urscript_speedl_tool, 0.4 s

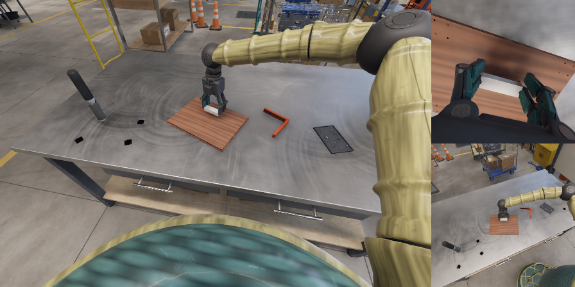R -8 517 654, 0 100 -1, 84 -1 -55, 76. Camera 566, 0 77 64, 100 0 0

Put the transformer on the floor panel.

speedl(in_tool([0.007, 0.000, 0.009, 0.00, 0.00, 0.00]), a=5)
rq_move(105)
